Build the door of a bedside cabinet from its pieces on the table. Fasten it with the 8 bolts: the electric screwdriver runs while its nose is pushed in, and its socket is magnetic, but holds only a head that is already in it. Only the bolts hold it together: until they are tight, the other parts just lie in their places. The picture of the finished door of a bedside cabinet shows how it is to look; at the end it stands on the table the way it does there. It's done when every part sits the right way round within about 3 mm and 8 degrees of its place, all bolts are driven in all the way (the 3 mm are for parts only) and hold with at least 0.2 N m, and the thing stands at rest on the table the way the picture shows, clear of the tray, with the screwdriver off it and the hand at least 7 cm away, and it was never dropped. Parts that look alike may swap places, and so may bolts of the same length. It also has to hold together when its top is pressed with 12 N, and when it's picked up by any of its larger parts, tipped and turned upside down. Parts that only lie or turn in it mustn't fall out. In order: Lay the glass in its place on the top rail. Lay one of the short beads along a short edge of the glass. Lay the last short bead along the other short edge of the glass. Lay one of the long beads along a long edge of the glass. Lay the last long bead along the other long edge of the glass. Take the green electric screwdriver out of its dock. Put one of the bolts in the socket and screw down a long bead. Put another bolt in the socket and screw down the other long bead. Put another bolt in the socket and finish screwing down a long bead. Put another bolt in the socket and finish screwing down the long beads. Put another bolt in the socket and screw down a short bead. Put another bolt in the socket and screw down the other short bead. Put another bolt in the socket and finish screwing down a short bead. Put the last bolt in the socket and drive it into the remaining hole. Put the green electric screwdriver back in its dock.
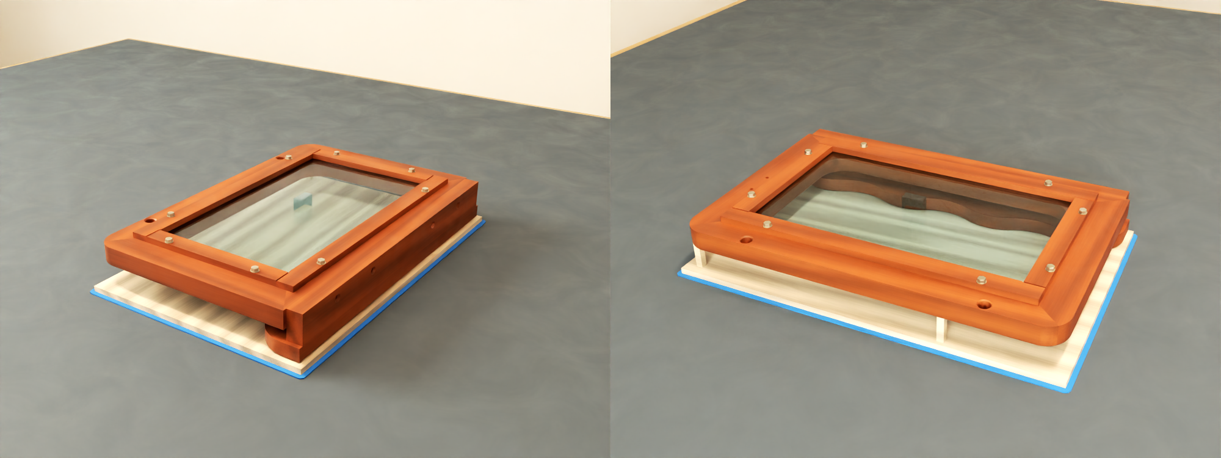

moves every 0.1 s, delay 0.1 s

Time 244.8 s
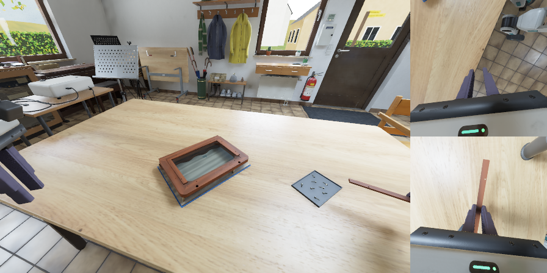C533 R635588303498600496446496416015e638539234 L400575304500600496521496402025e366539244

R450497516500487501500e495488520
R450497515500486501500
R449497515500486501500
R448499515500487501500
R448499516500487500500
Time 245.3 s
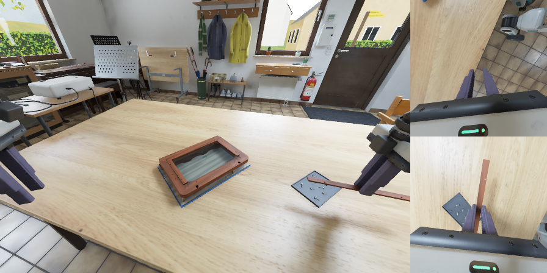C533 R607587312499600495470495405015e634533247 L400576304500600496521496402025e366539243

R449499516500486500500e484486531
R449499515500486501500
R449498515501487501500
R449500515500487501500
R450501515500487501500
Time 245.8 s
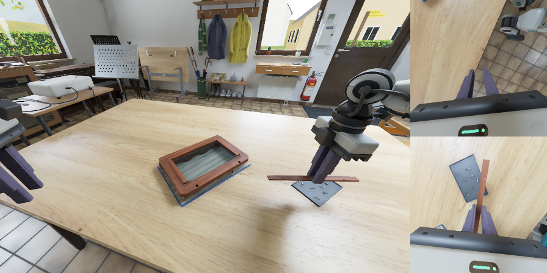C533 R579586321501600495496495400015e623526266 L400575304500600496521496402025e366539244

R450501516500487501500
R449501516501487500500
R449502516501486500500e465493530
R449502516501486501500
R449503516501487501500
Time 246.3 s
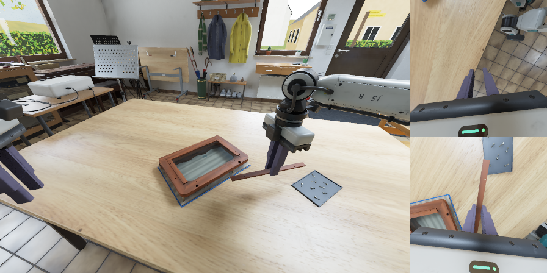C533 R552588331502600495522495403015e604523284 L400575304500600496521496402025e366539244

R449504516500487500500
R449505516500487500500
R449506516501487501500
R452506516501487501500
R458507514501489500500
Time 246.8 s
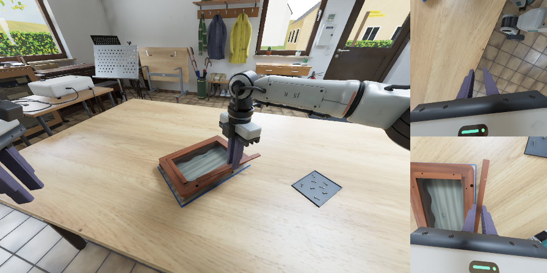C533 R524590341503600495546494411015e578525296 L400575304499600496521496402025e366539244

R475512509501493500500
R492515504
R500510501501500501500
hold
hold
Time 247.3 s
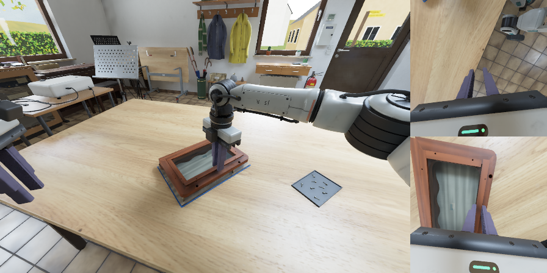C533 R517596343503600496552495414015e572528297 L400575304500600496521496402025e366539244

hold
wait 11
R500502500
R500504500
R500504500
R500503500
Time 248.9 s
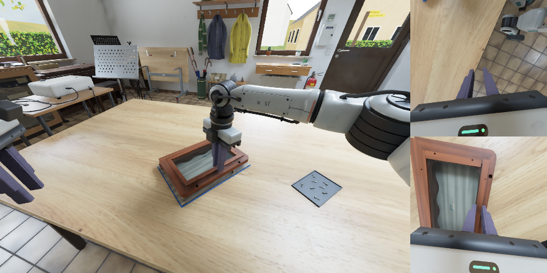C533 R517597343503600496552495414015e572529297 L400575304500600496521496402025e366539244

R500503500
hold
R500502500
hold
R500502500
R500503500
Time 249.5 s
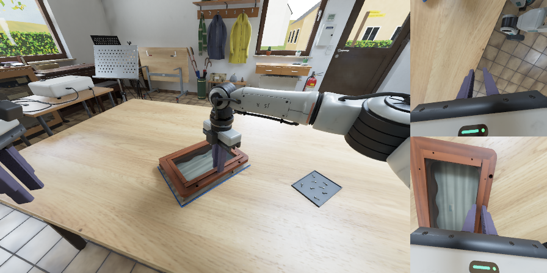C533 R517598344503600496551495414015e572529298 L400575304500600496521496402025e366539244

R500504500
R500500500
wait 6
R499500501
R498501502
R498501502
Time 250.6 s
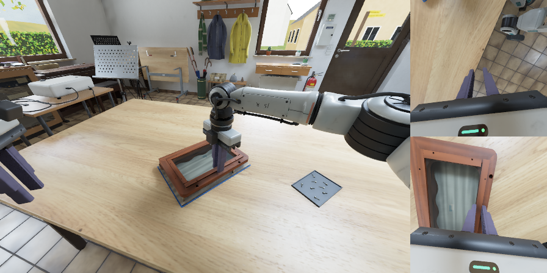C533 R517598344503600496551495414015e571529298 L400575304500600496521496402025e366539244

hold
R500500501
R500501502
R500501501
R500501501501500500514
R500501501501500500510
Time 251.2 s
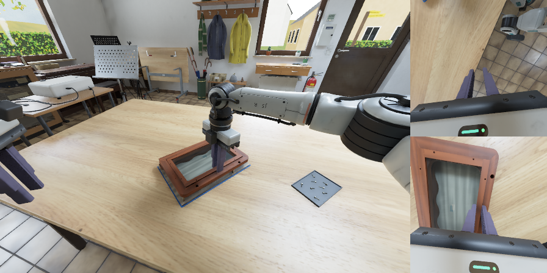C533 R517598344503600496552495415015e571530298 L400575304500600496521496402025e366539244

hold
hold
hold
hold
hold
R500500500
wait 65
R500497500 L502499502
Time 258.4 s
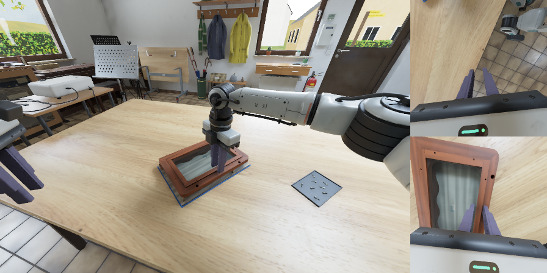C533 R517598344503600496552496414025e571530298 L400575304500600496521496402025e366539244

R500490500 L507498507501499499500
R503482498500501500500 L515496514502498497500
R511477494500503500500 L525492524503498496500
R522475490500506500500 L534489532504497495505
R534479485499509500500 L541489532504496494500
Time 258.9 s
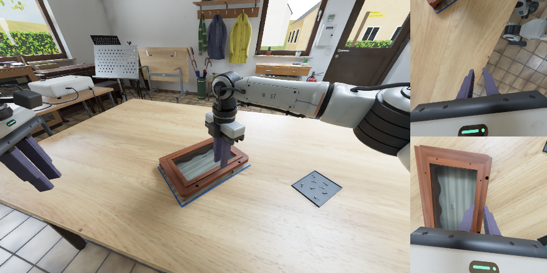C533 R522588342503600497547496412025e577524296 L411572314506600500525499403025e370537254

R542483480499511500500 L544489528505496493520
R545486478500512500500 L547488521506496492500
R545487476499512500500 L550488515505496492527e513493519
R545488476499512500500e541495476 L552490512505496492500
R546489477499513500500 L552490512505495492503
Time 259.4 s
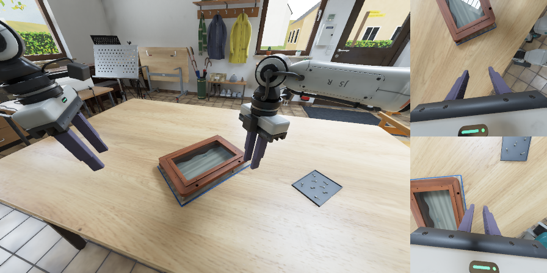C533 R546579328501600497526496404025e602520284 L438565325519598510533503406057e378533267

R547490478499513500500 L551491514505495492500
R549492481499513499500 L550493517505496492500
R550492486499513499500 L550493519505496491500
R550493488499513499500 L549492520504496491500
R550495487499513500500 L549492522504496491500
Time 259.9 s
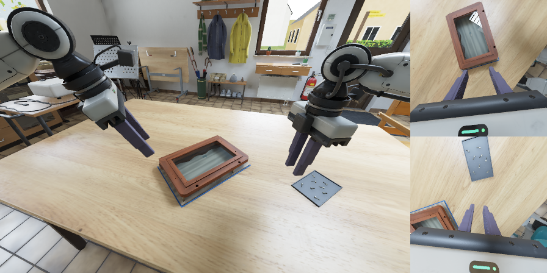C533 R572575318500600496501496400025e621522267 L466561334532592520542505409060e390532280

R549497483499512500500 L549493523504496491500
R546497478499512499500 L549494523505496491500
R543498474499512499500 L549494523505496491500
R540500471500511499500 L549495522504496491500e527500516
R534501471500510500500 L549496523504496491500
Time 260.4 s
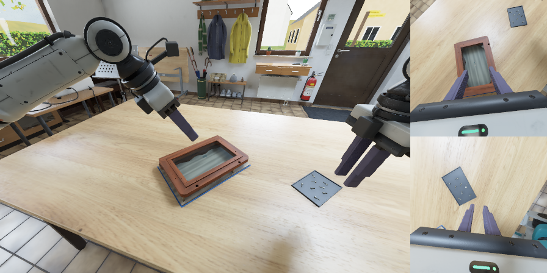C533 R596574305499600496478496403025e634530247 L494558346545584529549504413060e405532291

R523500478499507500500 L549496523504497491500
R514500487499504499500 L548498523504497491500
R506500495 L546499523504496491500
L541499520504497492500e526503508
L530499515503498494500
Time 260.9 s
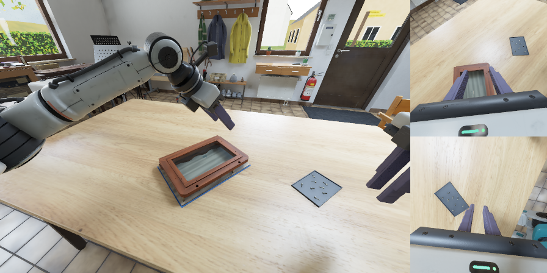C533 R603574298499600496471496404025e636533239 L520557358556574537555500416060e423534298

L517499509502498496500
L507500505
L501500502501500499500
hold
hold
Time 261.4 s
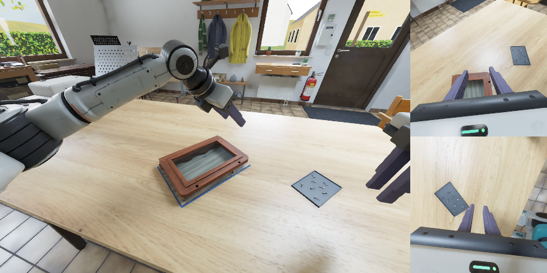C533 R603574298499600496471496404025e636533240 L525557361558571539556500417060e426535298

hold
hold
R501500499 L501500500 B500500496
R503500496500501500500 L506500499500501500500 B500500488
R508500492500503500500 L513500497500502500500 B500500479
R511500489500504500500 L518500496500503500500 B500500470
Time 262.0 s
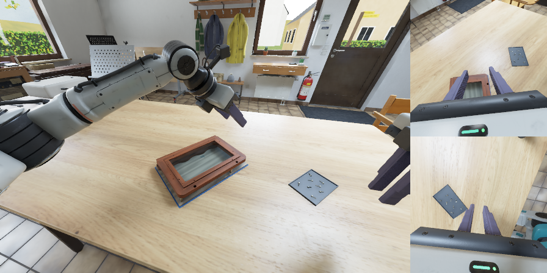C533 R605574296499600495469495405025e637534237 L528557360559571538555499416060e428535299

R511500487500503501500 L519500496500504500500 B500500462
R511500486500503500500 L519500496500504500500 B500500454
R511500487500504500500 L518500496500503500500 B500500447
R510500488500503500500 L517500496501503500500 B500500441
R509500488499503500500 L516499496501503500500 B500500436
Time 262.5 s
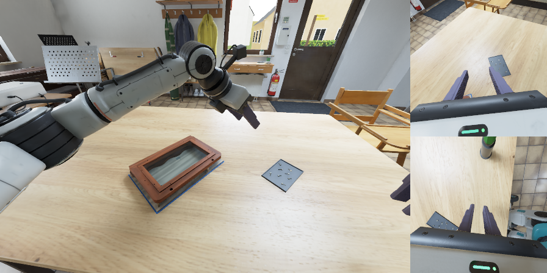C533 R610574289498600496463496407025e638538230 L538557358561571534549500413060e436535300

R507500489499503500500 L514499496500503500500 B500500431
R506500491500502500500 L512499496500502500500 B500500426
R506500492500502500500 L510500497500502500500 B500500423
R505500493 L508500498 B500500422
R503500496500501500500 L506500498 B500500421
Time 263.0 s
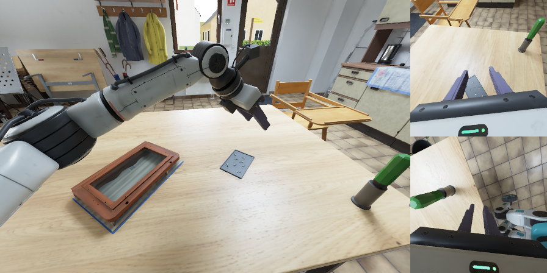C533 R614574284498600496459495409025e639541225 L544557356563572531545499411060e442535300

R502500498 B500500421
B500500423
R499500501 L498500501 B500500426
R497500503 L496500501 B500500428
R496500504499499499500 L494500502 B500500432
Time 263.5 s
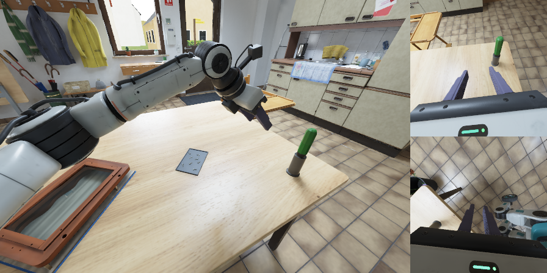C533 R613574284498600496458495409025e639541225 L544557356562572531545500411060e441535300

R496500506500498499500 L492500502500499500500 B500500438
R495500508500498500500 L490500503500498500500e490497499 B500500444
R493500509500498500500 L488500503500497500500 B500500451
R492500510500497500500 L486499504500497499500 B500500458
R491499511500497500500 L484500504500497499500 B500500466
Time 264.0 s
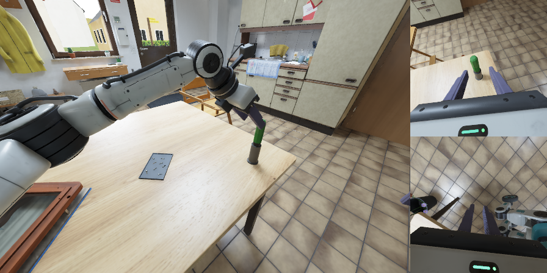C533 R610574288499600496462496407025e638539230 L538557358561571534549499413060e436534300

R490500513500497500500 L482500504500497500500 B500500474
R489500514500496500500 L481500504500497500500 B500500483
R488500514500496500500 L480500505500496500500 B500500492
R488500513500496500500e496489513 L480500505500496500500
R490500511500497500500 L484500503500497500500
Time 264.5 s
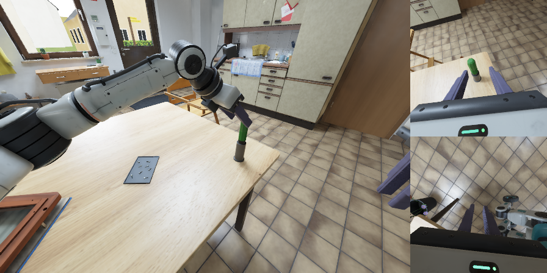C533 R605574296499600495469495405025e637534237 L528557360559571538555500416060e428535299

R494499507 L490501501
R497500503500499500500 L495500501500499500500
R499500501
hold
hold
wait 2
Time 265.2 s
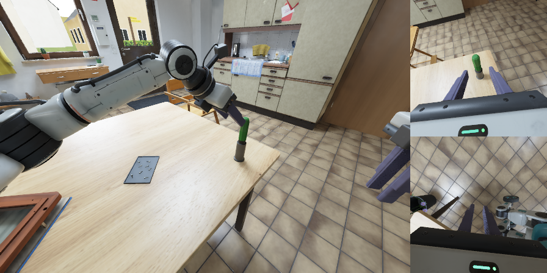C533 R603574298499600495471495404025e636532239 L525557361558571539556500417060e426535298

R500500500
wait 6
L500501501
L501505503
L501509506
L502511507
L502510506
L501506503
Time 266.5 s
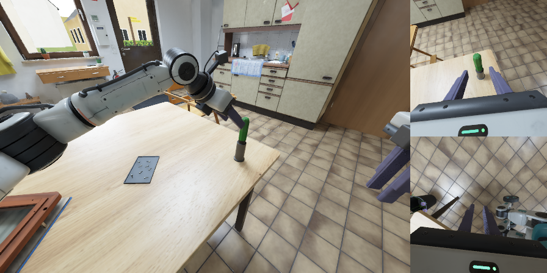C533 R603574298499600495471495404025e636532239 L526561363558571539556500417060e427538299

hold
hold
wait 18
L500501501
L505505503
L510512507500501500500
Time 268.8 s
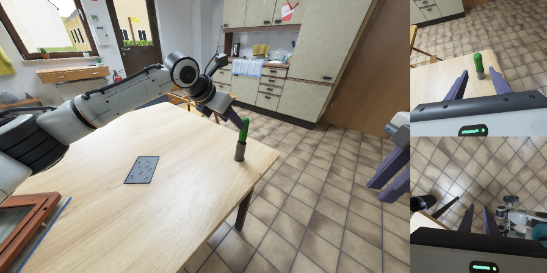C533 R603574298499600495471495404025e636532239 L526563364559571539556500417060e428538299

L515519512
L520523515500502500500
L520524514
L519523513
L516520512501500500500
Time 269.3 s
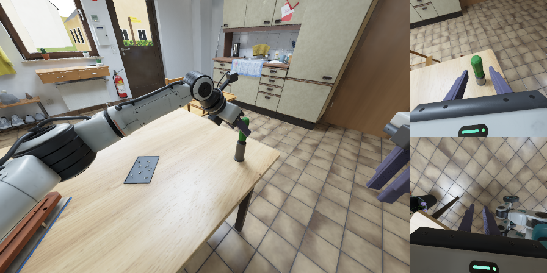C533 R603574298499600495471495404025e636532239 L536575371559571537554499416060e440544300

L514517510
L512514508
L510512507
L505507504
hold
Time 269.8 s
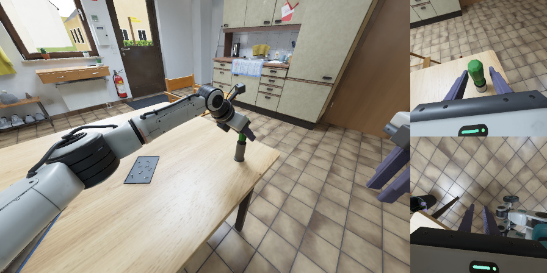C533 R603574298499600495471495404025e636532239 L542582375559571538554500416060e448547300

hold
L500500500500500500460
L500500500500500500460
L500500500500500500460
hold
L500500500500500500460
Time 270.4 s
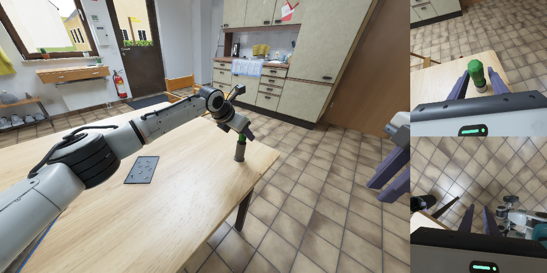C533 R603574298499600495471495404025e636532239 L542582376559571538554500416031e448547300

L500500500500500500469
hold
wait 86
R499500501500498500500 L501497500
R498501503500493500500 L500491500
R496501507500485500492 L500482499
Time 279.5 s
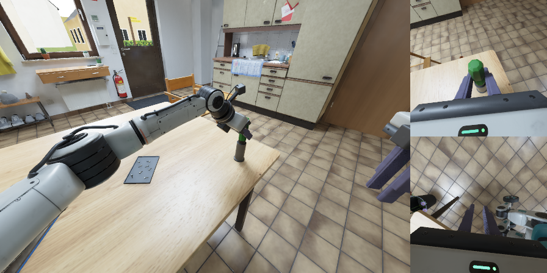C533 R603574298499600495473495404025e636532240 L542582375559571538554500416029e448546300

R493502512500474500500 L499476499
R490504517500464500485 L499473500e502482500
R488506521501456500500 L500468501
R486508522501452500500 L500464500
R486510521500451500500 L499461500
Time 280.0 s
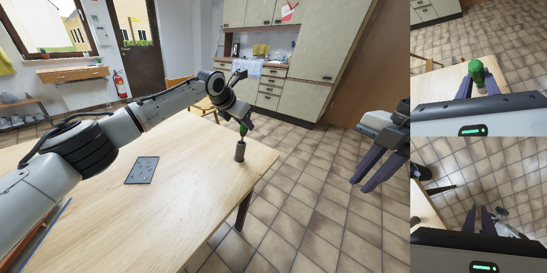C533 R600577309502600496537495407010e633530249 L542568375559571538554500416029e450538299

R486511519500453500500 L494460499500499500500
R488511517501457501500e492498514 L484465496499496501500
R490509514501465501500 L470474495499493501500e476484499
R493506510501477500500 L458483493498490501500
R496504506501487500500 L450489492497488501500
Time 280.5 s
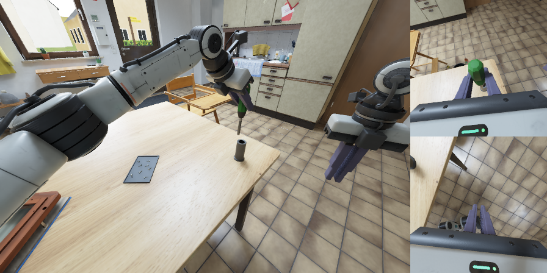C533 R594581321504600498592495460010e628528258 L532548374555572542561500420029e441527299

L449493491497487502500
R500501500500499500500 L449494491497487502500
L448495491497487502500e462494492
L447496492498487502500
L447496492498487502500
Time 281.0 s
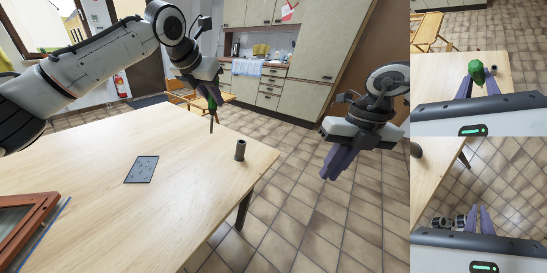C533 R593583322504600499595495468010e628528258 L504545368541576551579498438029e419525295

L447497491498487501500
L447497491499486501500e467497485
L446498491499486501500
L447498491499487501500
L448498491500487501500
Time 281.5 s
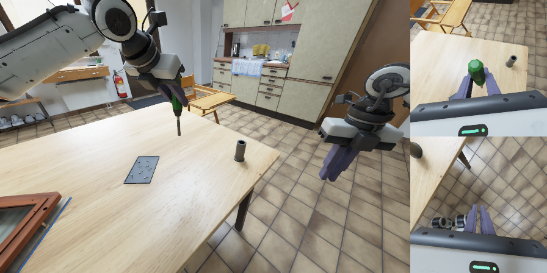C533 R593583322504600499594495468010e628528258 L474544363526577558592499460029e401525287

L447498490500486501500e472499480
L447498490501486501500
L447498490501487501500
L447499490501487500500
L448500490501486500500
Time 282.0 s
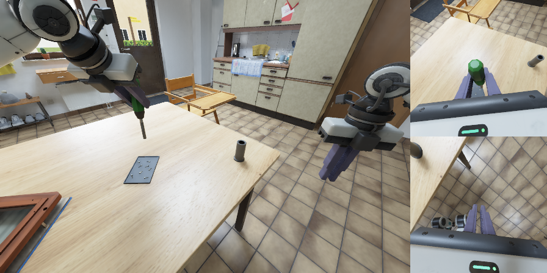C533 R593583322504600499594495468010e628528258 L445543357510576564599500485029e386527275

L448501490502486501500
L449502491503487500500e479505475
L449503491503487500500
L450503490503488500500
L456503491502489500500
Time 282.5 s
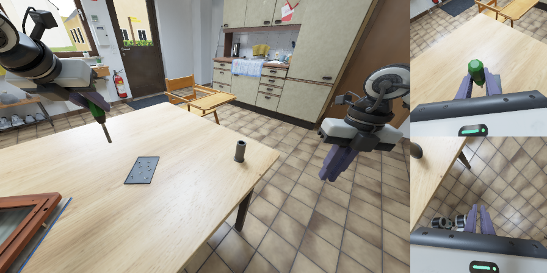C533 R593583322504600499594495468010e629528258 L416545352492573568599500511029e374532261

L469501494501492500500
L482501496501495500500
hold
L499499500
hold
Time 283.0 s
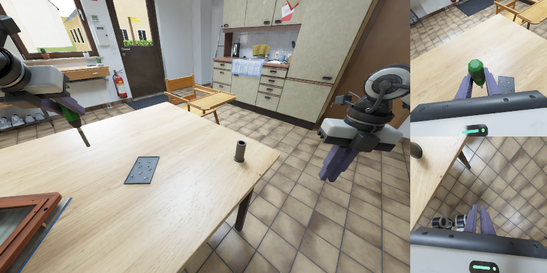C533 R593583322505600499594495468010e629528258 L404546349485571569598499521029e372534257

hold
hold
hold
R499500501 L499499499 B500500504
R495500503500499500500 L495499496500499500500 B500500512
R490499507500497500500 L488500491500498500500 B500500522
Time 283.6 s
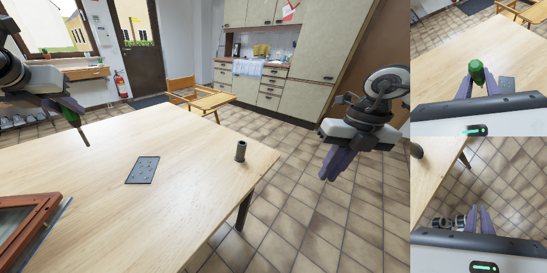C533 R592583323504600499595495468010e628528259 L403546349485571569598500522029e371534256

R487499510500496500500 L483500488500497500500 B500500531
R485500510500497500500 L482499486500496500500 B500500539
R485501510500497500500 L483499486500496500500 B500500546
R486500510501496500500 L483499487500497500500 B500500553
R486500509501496500500 L484500487500497500500 B500500560
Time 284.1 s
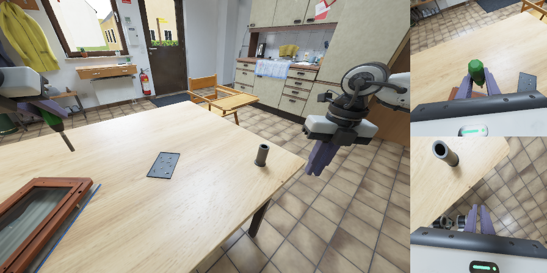C533 R584583329504600499597495475010e623527266 L394546342481571568596499528029e368535248

R487499508500497500500 L486499487500496500500 B500500566
R488499507500498500500 L488499489499497500500 B500500571
R490500506501498500500 L490499491500498500500 B500500574
R492500505501498500500 L491499492500498500500 B500500576
R494500503500498500500 L494499494 B500500578
